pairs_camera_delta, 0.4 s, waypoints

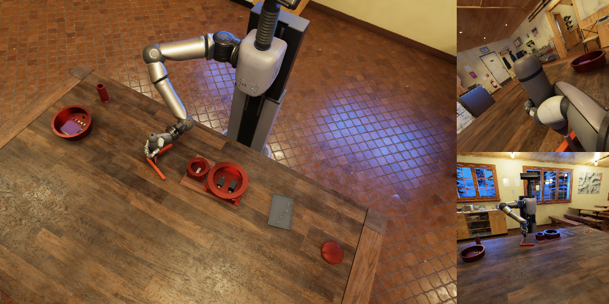R -307 16 1155, -19 92 -34, -98 -20 2, 0, tips 14 41 100, 18 47 105, 4 46 104, -11 47 104. Base. Camera 1168, 10 -51 -85

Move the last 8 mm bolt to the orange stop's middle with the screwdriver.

position x=+10 y=+1 z=+0 rotation rx=+0.1 ry=+0.3 rz=-0.1 thumb thumb_x=+3 thumb_y=+7 thumb_z=-3 index index_x=-1 index_y=-9 index_z=-4 middle middle_x=+0 middle_y=+0 middle_z=+0 ring ring_x=+0 ring_y=-1 ring_z=+0 | base forward=+0 left=+0 turn_left=+0.0
